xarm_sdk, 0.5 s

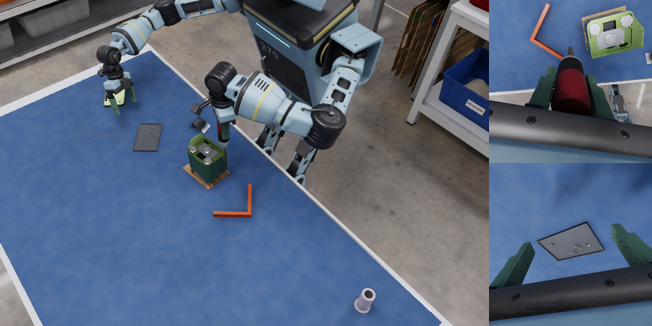R 577 -367 97, 7 35 -93, -85 -47 -24, 105. L 476 155 324, 0 0 -100, -34 -94 0, 37. Base. Camera 1018 918 1329, -40 -48 -78, -78 63 1
right.set_servo_cartesian([576.9, -367.5, 97.1, -165.4, 15.3, -57.1])
right.set_gripper_position(808)
left.set_servo_cartesian([476.2, 155.4, 324.3, -179.7, 0.0, -19.9])
left.set_gripper_position(290)
base.move(0.0, 0.0, 0.0)

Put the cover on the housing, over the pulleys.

right.set_servo_cartesian([572.3, -422.5, 89.1, -173.7, 13.0, -78.6])
left.set_servo_cartesian([475.7, 155.0, 325.8, -179.7, -0.1, -19.9])
left.set_gripper_position(212)
base.move(0.0, -0.1, 0.0)
